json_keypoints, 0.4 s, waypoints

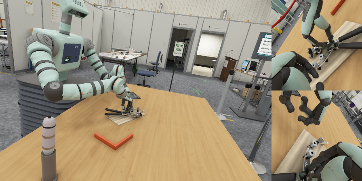R 552 -108 44, -1 0 -100, 68 74 -1, 4, tips 13 32 104, 20 48 105, 5 48 105. L 507 -6 65, 0 1 -100, -87 49 1, 4, tips 14 -27 90, 15 -52 92, 5 -36 62. Base. Camera 739 -945 449, -16 94 -30, 97 21 14
{"right": {"points": [553.3, -107.8, 163.6, 544.4, -116.7, 43.6, 560.4, -99.3, 43.5], "thumb": [12.6, 31.6, 104.3], "index": [19.6, 47.8, 105.3], "middle": [5.4, 47.9, 104.9]}, "left": {"points": [507.3, -6.3, 185.1, 496.4, 0.2, 65.2, 517.3, -11.7, 65.0], "thumb": [14.5, -27.4, 90.2], "index": [15.0, -51.8, 91.5], "middle": [5.1, -36.3, 62.5]}, "base": [0.0, 0.0, 0.000]}

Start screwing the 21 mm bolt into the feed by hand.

{"right": {"points": [552.7, -106.3, 163.6, 542.1, -107.7, 43.6, 561.8, -104.4, 43.5], "thumb": [12.8, 34.2, 103.6], "index": [20.1, 47.0, 105.5], "middle": [5.4, 45.9, 104.0]}, "left": {"points": [507.2, -6.5, 184.5, 496.8, 0.3, 64.5, 517.5, -11.7, 64.5], "thumb": [14.6, -27.3, 89.8], "index": [15.0, -51.5, 91.6], "middle": [5.1, -36.3, 62.6]}, "base": [0.2, 0.6, 0.000]}
